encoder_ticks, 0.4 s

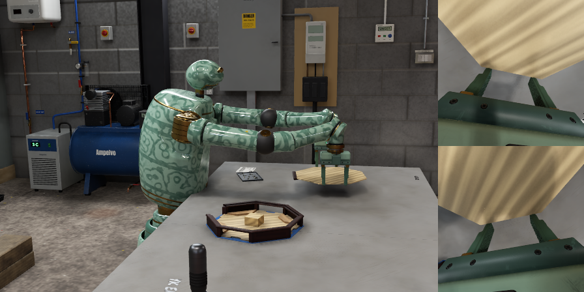R joints 95 12 -62 43 105 -124 -23, 698 -185 832, 0 -3 -100, 100 3 0, 74. L joints 100 5 -74 39 111 -118 -16, 690 115 831, 0 3 -100, -100 -3 0, 75. Torso joints 179. Base. Camera 499 -2210 1373, -12 97 -19, 99 12 -2
3133,2184,1346,2536,3241,640,1791,74,3180,2104,1210,2497,3315,709,1864,75,179,0,0,2048

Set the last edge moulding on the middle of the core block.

3131,2183,1352,2544,3253,646,1795,74,3179,2103,1216,2508,3322,720,1871,74,179,-15,-22,2025
